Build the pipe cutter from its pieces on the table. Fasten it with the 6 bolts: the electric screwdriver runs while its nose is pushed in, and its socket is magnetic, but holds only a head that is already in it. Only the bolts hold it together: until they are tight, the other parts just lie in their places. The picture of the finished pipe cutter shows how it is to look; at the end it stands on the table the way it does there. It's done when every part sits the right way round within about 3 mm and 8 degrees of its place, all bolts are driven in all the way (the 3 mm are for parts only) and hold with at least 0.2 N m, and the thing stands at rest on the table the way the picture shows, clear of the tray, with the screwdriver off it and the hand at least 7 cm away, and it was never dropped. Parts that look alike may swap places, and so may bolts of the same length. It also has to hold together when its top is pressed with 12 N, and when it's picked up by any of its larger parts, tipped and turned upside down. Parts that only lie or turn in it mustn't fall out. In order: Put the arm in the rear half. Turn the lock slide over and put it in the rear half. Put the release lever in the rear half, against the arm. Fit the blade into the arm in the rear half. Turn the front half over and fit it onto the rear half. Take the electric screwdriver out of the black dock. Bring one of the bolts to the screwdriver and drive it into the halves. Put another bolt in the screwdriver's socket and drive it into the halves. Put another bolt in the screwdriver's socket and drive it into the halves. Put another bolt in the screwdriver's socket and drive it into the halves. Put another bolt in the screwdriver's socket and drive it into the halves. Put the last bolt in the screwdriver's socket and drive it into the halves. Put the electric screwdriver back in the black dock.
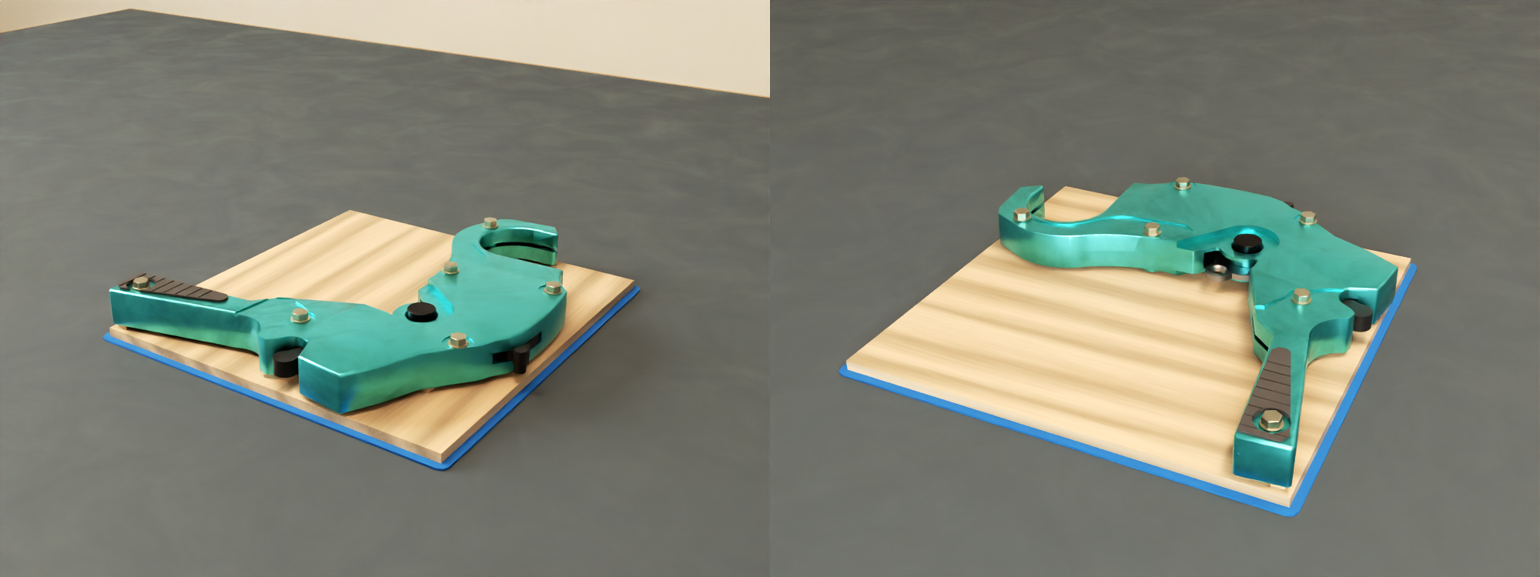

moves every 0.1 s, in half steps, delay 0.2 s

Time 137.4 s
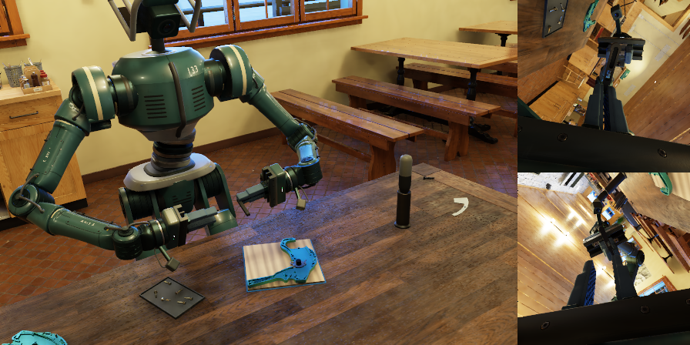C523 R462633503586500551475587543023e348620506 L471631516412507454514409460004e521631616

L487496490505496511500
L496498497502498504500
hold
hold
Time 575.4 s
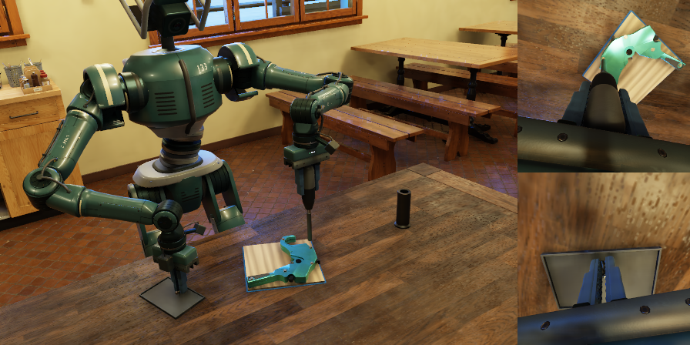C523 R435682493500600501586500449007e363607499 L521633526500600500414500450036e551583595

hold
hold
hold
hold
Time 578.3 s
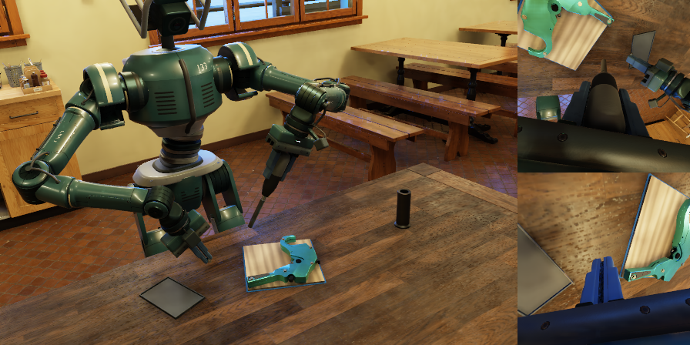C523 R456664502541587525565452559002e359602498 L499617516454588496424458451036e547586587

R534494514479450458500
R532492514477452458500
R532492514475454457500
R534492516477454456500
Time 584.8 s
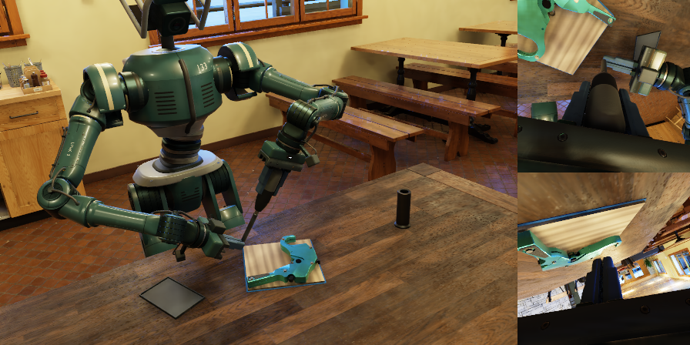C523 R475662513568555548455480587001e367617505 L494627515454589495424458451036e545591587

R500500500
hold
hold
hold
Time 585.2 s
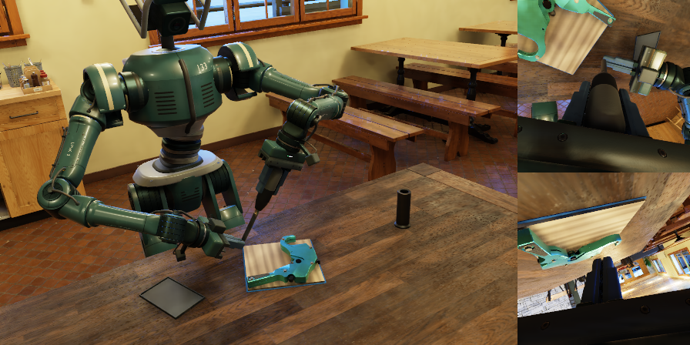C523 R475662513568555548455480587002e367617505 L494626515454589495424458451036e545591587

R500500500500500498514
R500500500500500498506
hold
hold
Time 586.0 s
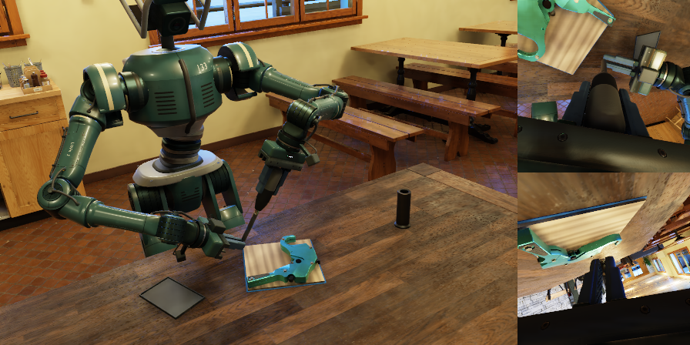C523 R475662513569554548454480587007e367617505 L493627515454589496424458451036e545591587

R476484483500500502509 L510484501e504484502
R456466469493506505500 L516474502502500496500
R443448459485512510516 L521472506501500490500
R435440449480516515500 L524486511501500478500
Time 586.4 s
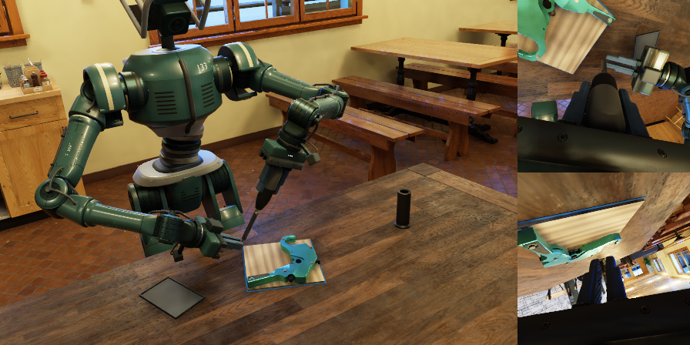C523 R472660511568555548455480587016e362613504 L495625515454589496424458451036e546588587

R435434441476518515516 L528500517502500469500
R437434441472518517500 L531510520504500463500
R437434443472518517510 L533510520503500461500
R439442445474520517500 L530510518504500463500
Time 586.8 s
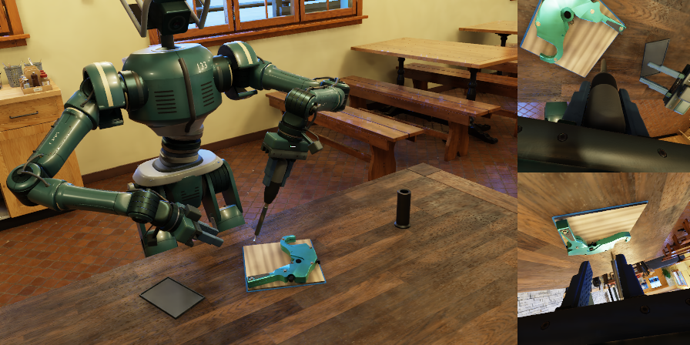C523 R457645498566570526469494595041e348599501 L501623519474596498417476450036e547584587

R439448443474520517505 L526512519502500468500
R443452444474518515500 L520520514501500476500
R443454446476516515504 L515526510502500484500
R443460448478516515500 L507522505
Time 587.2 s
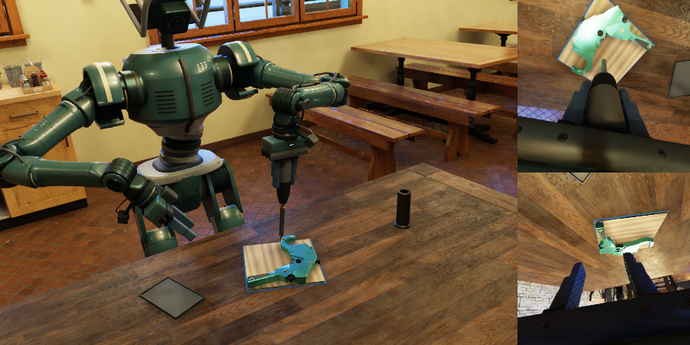C523 R446635487560580505482508598052e339588502 L506626522496600499414496450036e547581586

R444466450478518515500 L502514502
R446470452478518515500 L500506500
R448472454478516515500
R448470456478516515500
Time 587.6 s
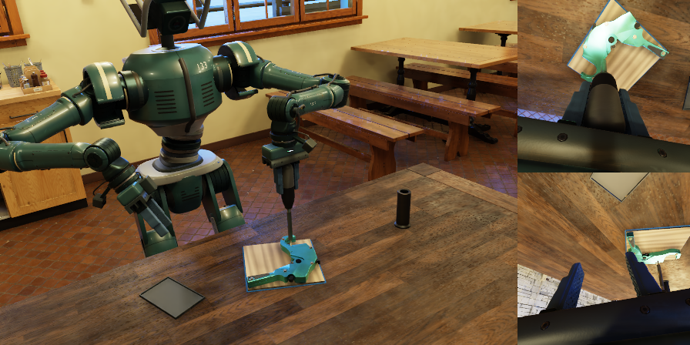C523 R434627476551585484492523597056e333582505 L508630523500600500414501450036e547582586

R449470458478516515505
R449472458477516513500
R446472456479516513500
R453476459481512512497
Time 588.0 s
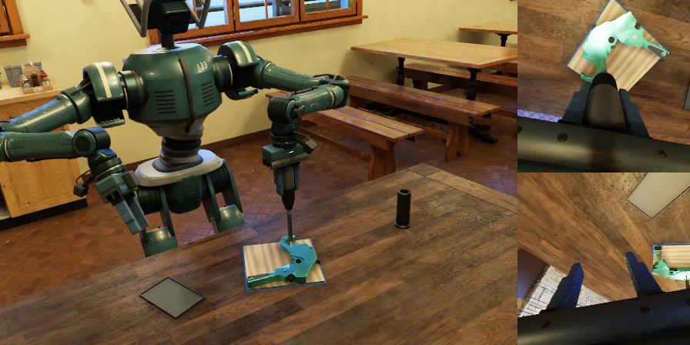C523 R422620465538584462501541591061e329579507 L508630523500600500414500450036e547582586

R462480468485510510500
R480488482
hold
hold
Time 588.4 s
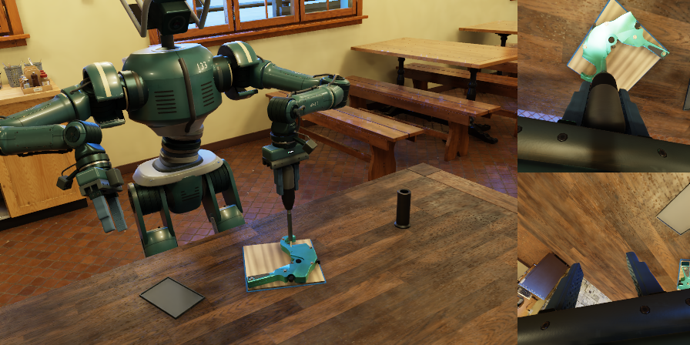C523 R414616459529582451505550586058e327577509 L508630523500600500414500450036e547582586

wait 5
R498500500
hold
hold
hold
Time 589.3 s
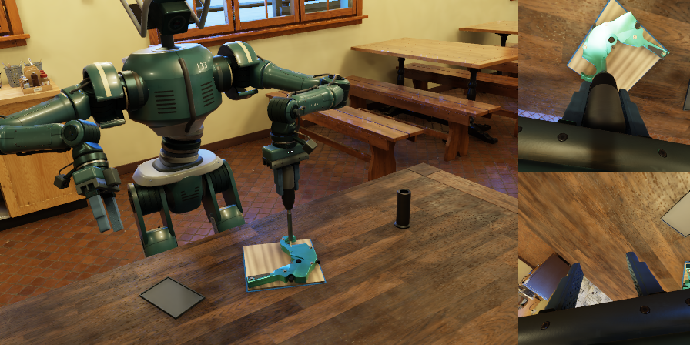C523 R414616459529582451505550586058e327576509 L508630523500600500414500450036e547582586

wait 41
L500500500
L500510500
L500520500
L502522498
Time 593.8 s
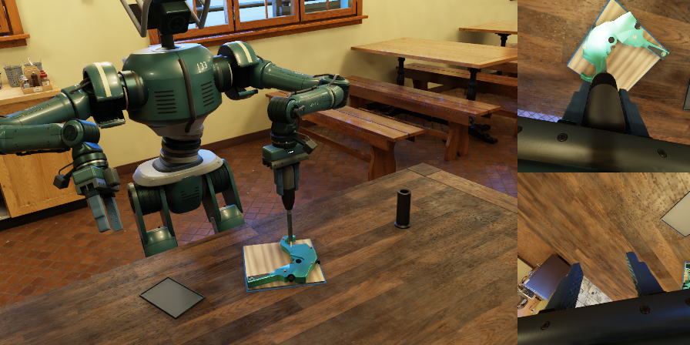C523 R414616459529582451505550586058e327576509 L508631523500600500414500450036e547583586

L502518498
L500510500
hold
hold
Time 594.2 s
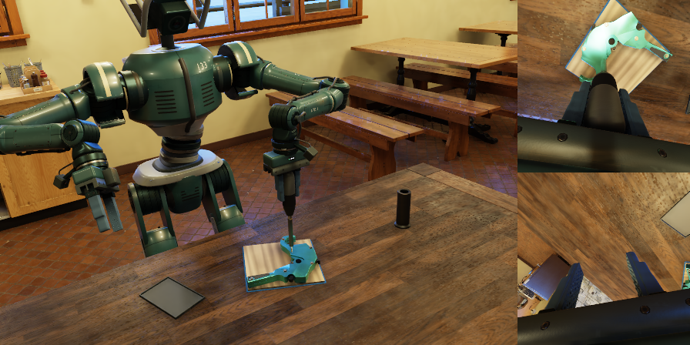C523 R414616459529582451505550586058e327576509 L508635523500600500414501450036e547584586

hold
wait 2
L498502502
hold
L497502504
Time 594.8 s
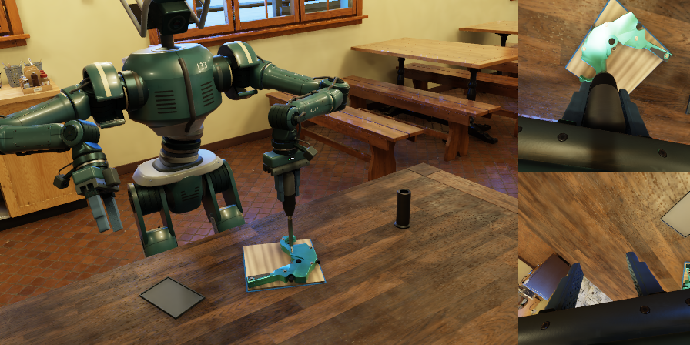C523 R414616459529582451505550586058e327576509 L508635523501600500414501450036e547584586

hold
L497502504
hold
L498502502
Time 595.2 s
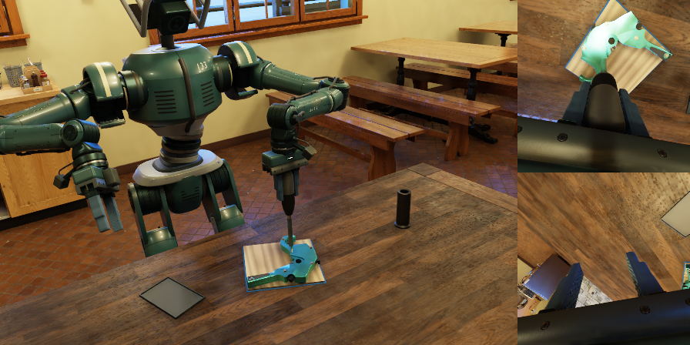C523 R414616459529582451505550586058e327576509 L508635523501600500414501450036e547584587

hold
L500498500
L502500498
hold
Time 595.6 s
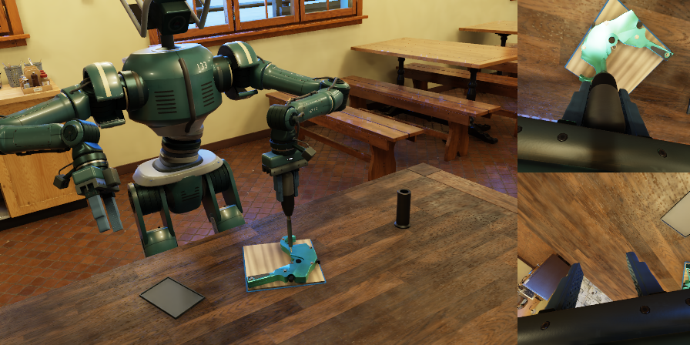C523 R414616459529582451505550586058e327576509 L507635523501600500414501450036e547585587

hold
hold
L500496500
hold
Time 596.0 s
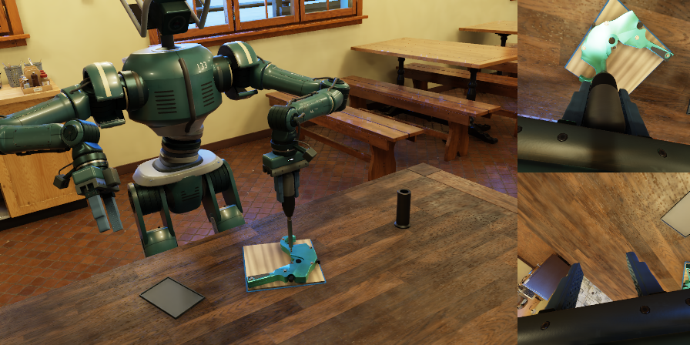C523 R414616459529582451505550586058e327576509 L508636523501600500414501450036e547585587

L500498500
L500504500
L500510500
L500512500
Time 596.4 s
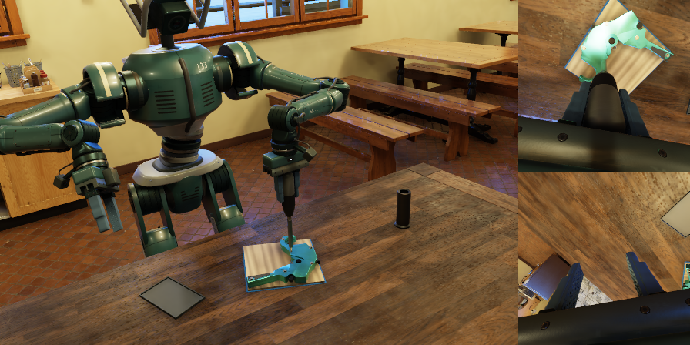C523 R414616459529582451505550586058e327576509 L508636523500600500414501450036e547585587

L498510500
L498510500
L498512500
L500512502
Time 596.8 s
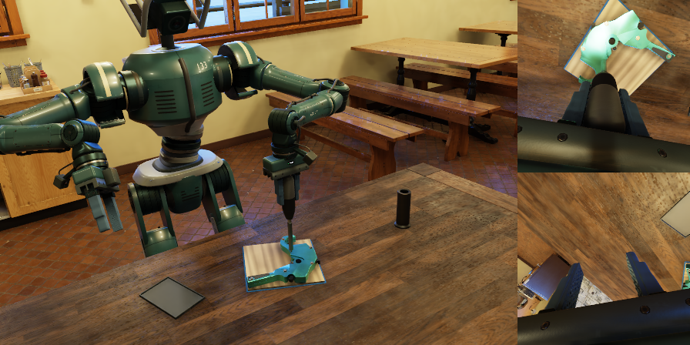C523 R414616459529582451505550586058e327576509 L508638523501600500414501450036e546586587

hold
L500510502
hold
hold
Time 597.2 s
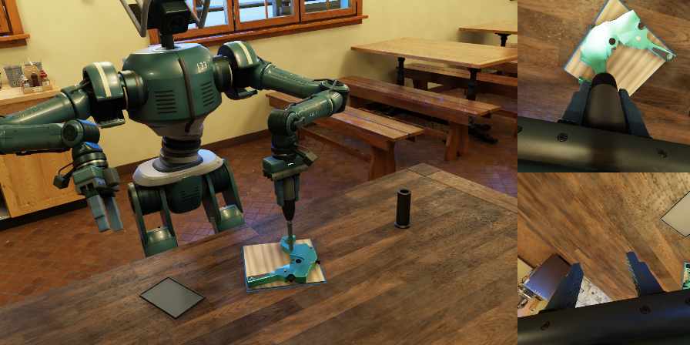C523 R414616459529582451505550586058e327576509 L508639523501600500414501450036e546586587

hold
L500510500
hold
hold
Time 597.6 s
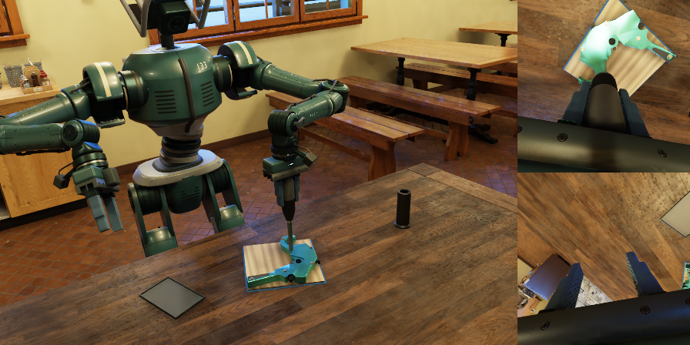C523 R414616459529582451505550586058e327576509 L508639523501600500414501450036e546586587

hold
L498510502
L498512500
hold
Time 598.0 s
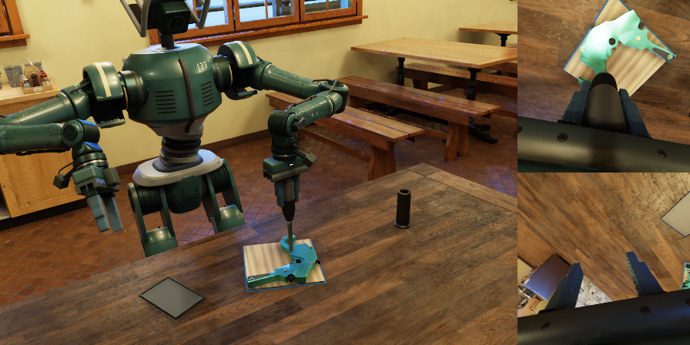C523 R414616459529582451505550586058e327576509 L508639523501600500414501450036e546587587

L500510500
hold
L500510500
hold
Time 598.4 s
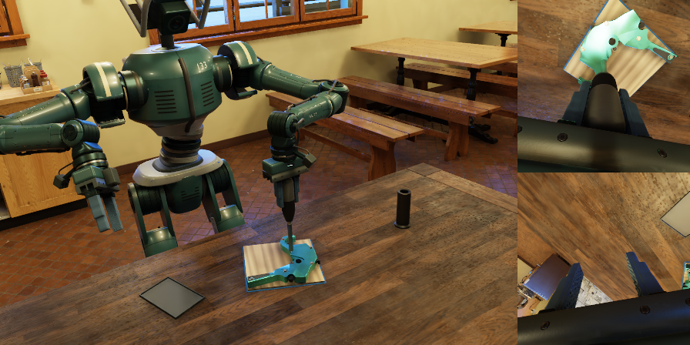C523 R414616459529582451505550586058e327576509 L508639523501600500414501450036e546587587

hold
hold
hold
L500508502
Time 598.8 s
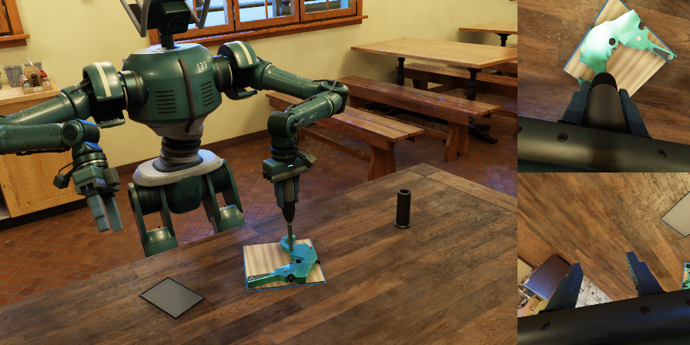C523 R414616459529582451505550586058e327576509 L508640523501600500414501450036e546587586

Le504498503
Re502498498
L500510500
L500510502
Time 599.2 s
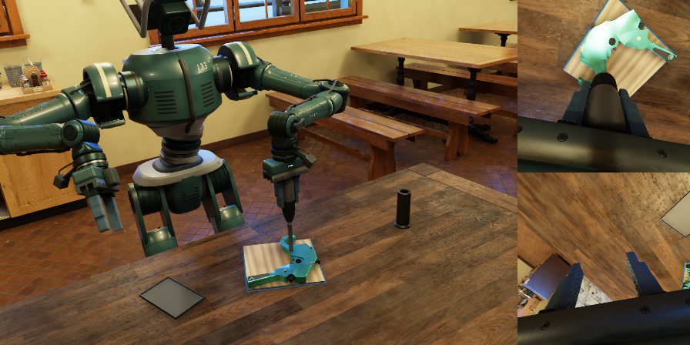C523 R414616459529582451505550586058e327577509 L508640523501600500414501450036e546586587

hold
L500510502
hold
hold
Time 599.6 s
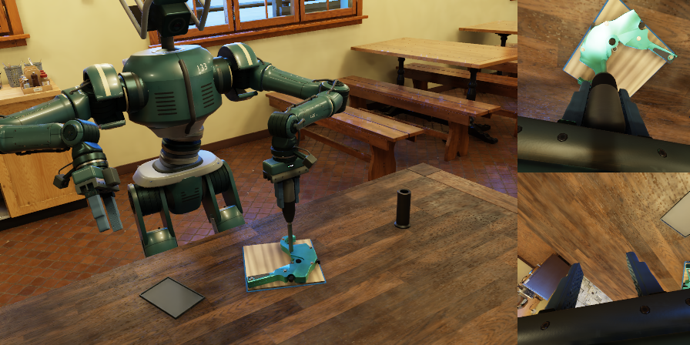C523 R414616459529582451505550586058e327576509 L508640523501600500414501450036e547586587

L500510502
hold
hold
L500510500
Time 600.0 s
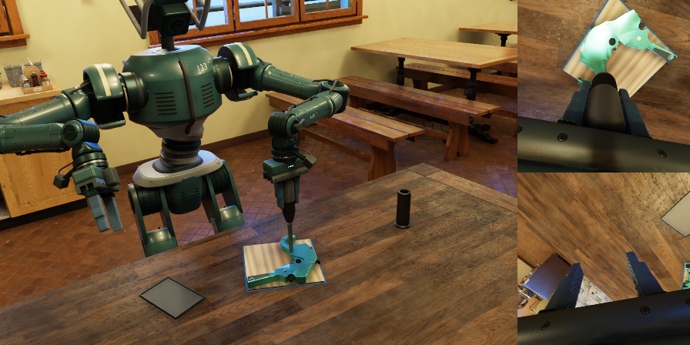C523 R414616459529582451505550586058e327576509 L508640523501600500414501450036e547587587

L498512502
hold
hold
hold
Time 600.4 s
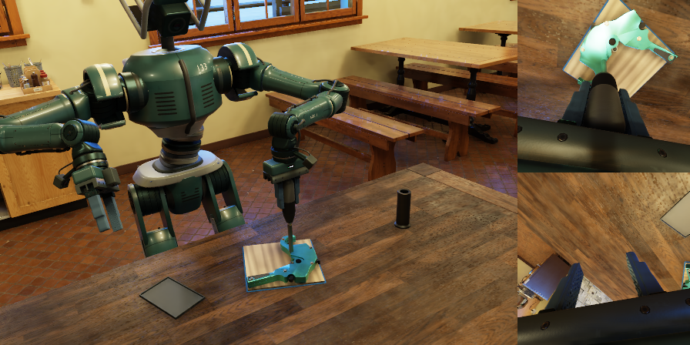C523 R414616459529582451505550586058e327576509 L508640523501600500414501450036e546587587

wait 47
L500506500
L500496502
L500484502
L500470502
L500454500
L498454498
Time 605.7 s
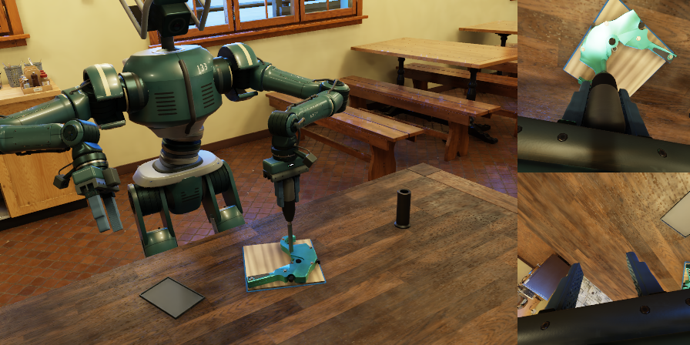C523 R414616459529582451505550586058e327576509 L508637523500600500414500450036e547585587

L500466500
L500480500
hold
L500498500
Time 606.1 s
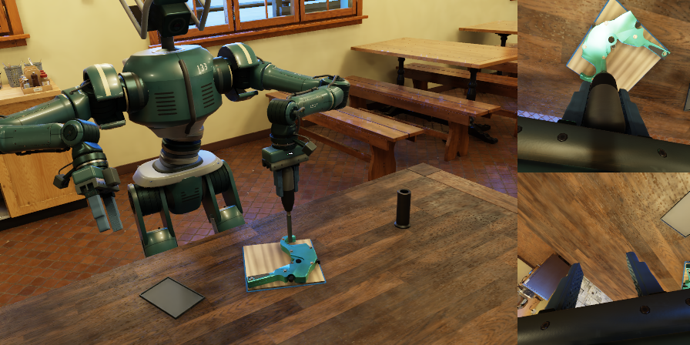C523 R414616459529582451505550586058e327576509 L508630523500600500414500450036e547582586

hold
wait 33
L506496503500502500500
L521490510500508500500
L540482517500514500500
